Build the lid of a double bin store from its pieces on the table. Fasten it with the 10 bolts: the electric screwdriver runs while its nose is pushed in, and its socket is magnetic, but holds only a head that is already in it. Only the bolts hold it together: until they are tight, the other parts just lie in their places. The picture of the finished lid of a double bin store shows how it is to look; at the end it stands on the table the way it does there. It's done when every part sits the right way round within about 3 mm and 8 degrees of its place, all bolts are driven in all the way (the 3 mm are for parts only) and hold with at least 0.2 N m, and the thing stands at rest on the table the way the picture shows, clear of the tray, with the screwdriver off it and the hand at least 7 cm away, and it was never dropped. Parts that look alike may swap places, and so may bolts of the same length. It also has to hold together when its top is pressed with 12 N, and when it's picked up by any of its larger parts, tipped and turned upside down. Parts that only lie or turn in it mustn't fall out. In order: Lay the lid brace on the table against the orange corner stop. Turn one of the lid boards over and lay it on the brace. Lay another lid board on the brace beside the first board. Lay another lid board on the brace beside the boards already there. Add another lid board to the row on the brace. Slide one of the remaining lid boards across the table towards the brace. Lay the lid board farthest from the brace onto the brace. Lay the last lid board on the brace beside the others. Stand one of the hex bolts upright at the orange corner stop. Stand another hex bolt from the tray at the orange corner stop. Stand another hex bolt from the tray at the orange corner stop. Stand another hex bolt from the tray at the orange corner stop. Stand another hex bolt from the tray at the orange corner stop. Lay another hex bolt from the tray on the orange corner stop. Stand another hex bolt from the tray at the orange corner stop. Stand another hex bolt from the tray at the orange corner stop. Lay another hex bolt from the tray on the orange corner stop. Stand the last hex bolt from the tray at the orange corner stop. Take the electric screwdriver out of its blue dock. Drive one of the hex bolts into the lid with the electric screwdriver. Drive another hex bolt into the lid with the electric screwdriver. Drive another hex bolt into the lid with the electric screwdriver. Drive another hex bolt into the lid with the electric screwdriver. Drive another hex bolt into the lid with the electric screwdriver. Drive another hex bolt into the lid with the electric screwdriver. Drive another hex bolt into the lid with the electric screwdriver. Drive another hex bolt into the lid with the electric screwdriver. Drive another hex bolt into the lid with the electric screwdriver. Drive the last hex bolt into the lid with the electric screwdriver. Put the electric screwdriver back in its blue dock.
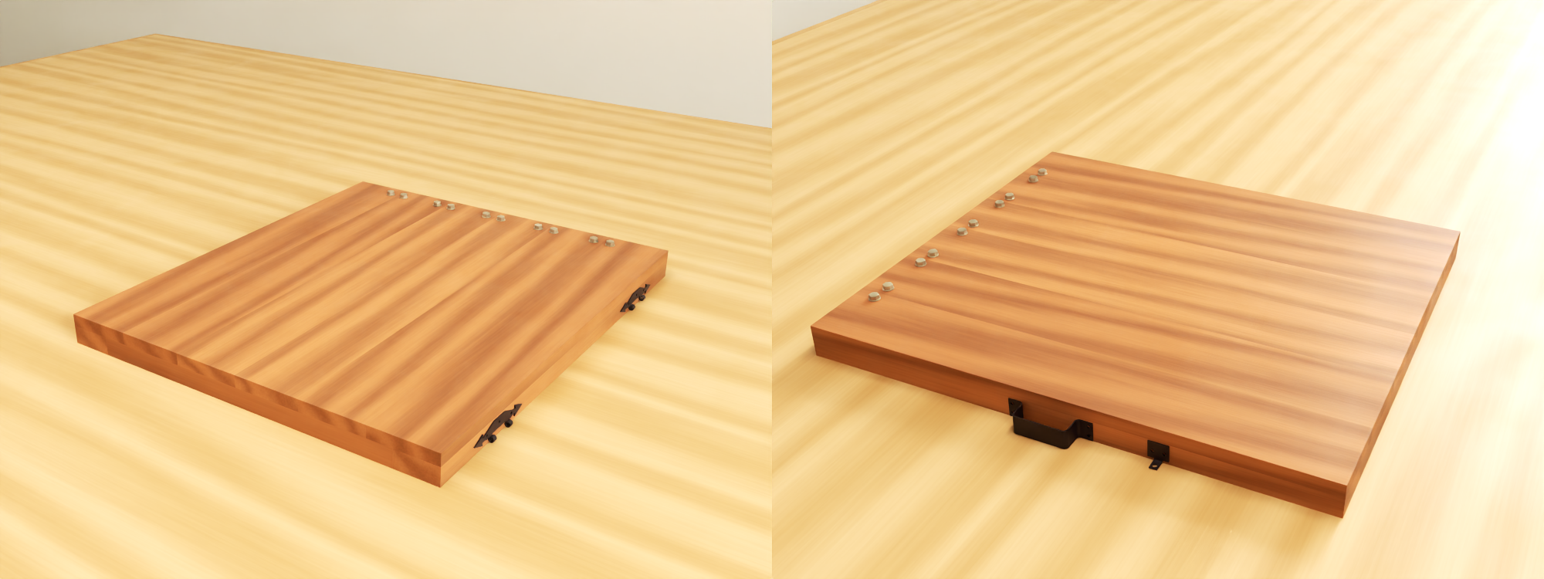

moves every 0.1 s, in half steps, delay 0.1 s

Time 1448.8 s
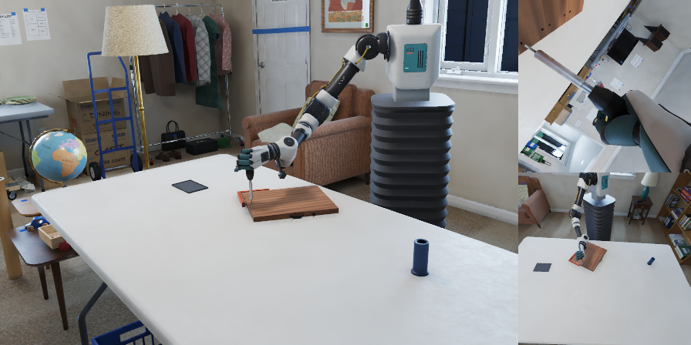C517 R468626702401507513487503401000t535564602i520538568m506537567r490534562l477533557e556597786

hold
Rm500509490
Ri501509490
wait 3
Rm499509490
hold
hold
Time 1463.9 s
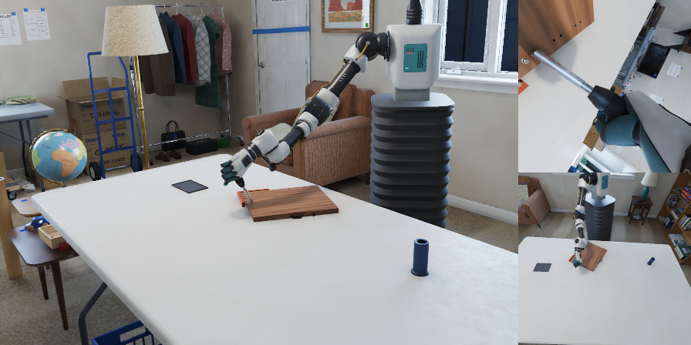C517 R456639698412544517491520402000t535564602i520538568m505537567r490534562l477534557e554593768

Rm501508490
Ri501509490
hold
Rr499509490
hold
hold
hold
hold
Rm500508490
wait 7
Rm499508490
Rr499509491
hold
hold
Ri502509490
Rm500508490
Rr500509490
hold
hold
hold
Rm501508490
hold
hold
hold
hold
Ri501509489
hold
Rm500508490
hold
hold
hold
Rm499508490
hold
Rr499509490
hold
hold
hold
hold
hold
Rm500508489
hold
hold
Rm501508490
hold
Ri501509490
hold
hold
hold
hold
hold
hold
Rm500508489
hold
hold
hold
hold
hold
Ri501509489m499508490
hold
hold
hold
hold
hold
R504492502498500500500m500508490
R508480503496500504500
R511468507497500508500
R509468515497500510500m501508490
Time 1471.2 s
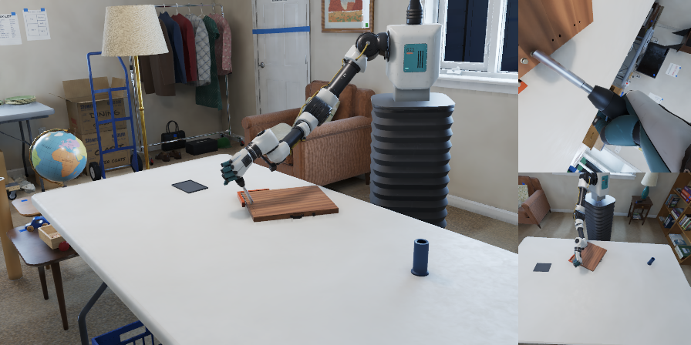C517 R457638698411542517491519402000t535564602i520538568m505537567r491534562l477534557e554593771

R506474526497500510500
R504476536495500514500
R507474540493500520500
R511476543492500525500
R515478541492500525500
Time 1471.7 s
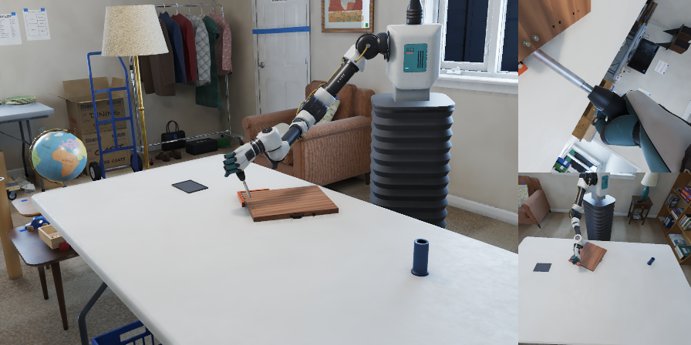C517 R458631705406530515488513402000t535564602i520538568m506537567r491534562l477534557e551593785

R515480539491500523500
R514484535493500520500l500508492
R512488531493500520500
R510490529495500516500
R508492526495500514500m500508490r499509491
